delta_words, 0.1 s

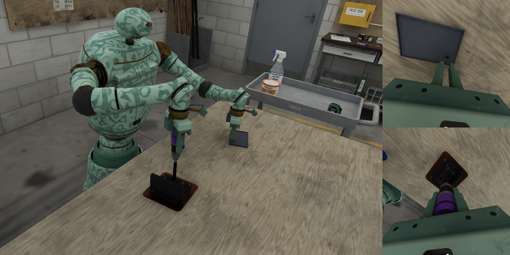R -3 572 846, 0 100 0, 45 0 -89, 35. L 270 740 1221, 0 100 0, -19 0 -98, 13. Base. Camera 784, 4 50 86, 100 -9 0

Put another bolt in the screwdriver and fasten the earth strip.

R down 3 tipaway 0 close 10 L right 0 B500500500
